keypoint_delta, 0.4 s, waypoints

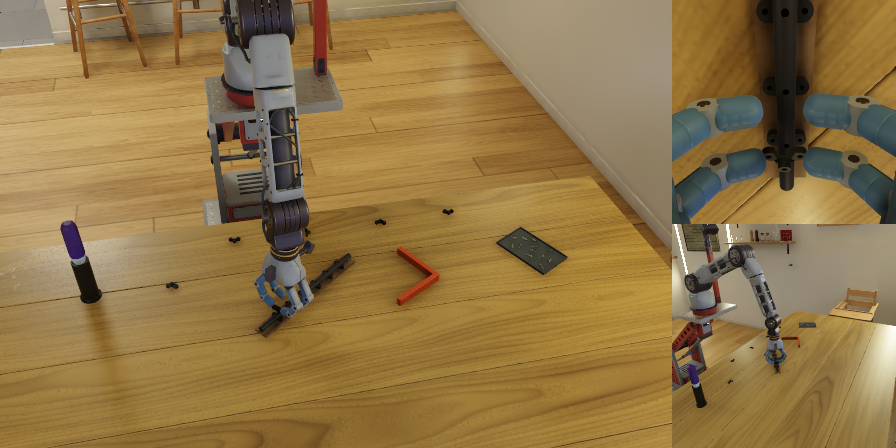R -111 1096 1016, -6 100 -8, 78 0 -62, 22, tips 18 -19 131, 18 19 131, -18 19 131, -18 -19 131. Base. Camera 1125, 0 64 76, 100 -1 0

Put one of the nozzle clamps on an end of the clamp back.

R501505499500500499500500500t500500500i500500500m500493497r500507496 B500500500
